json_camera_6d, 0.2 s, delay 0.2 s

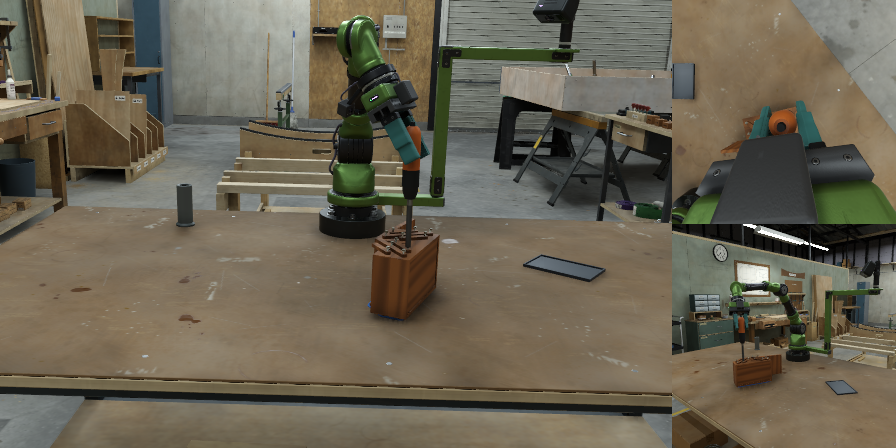R 133 -119 1148, 45 89 -3, -48 21 -85, 34. Camera 473, 3 -96 -26
{"arm": {"position": [0.133, -0.119, 1.148], "rotation": [0.757, -0.398, -0.518, -0.475, 0.208, -0.855], "gripper": 0.034}}

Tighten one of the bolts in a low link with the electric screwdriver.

{"arm": {"position": [0.133, -0.115, 1.148], "rotation": [0.758, -0.392, -0.522, -0.477, 0.213, -0.853], "gripper": 0.000}}
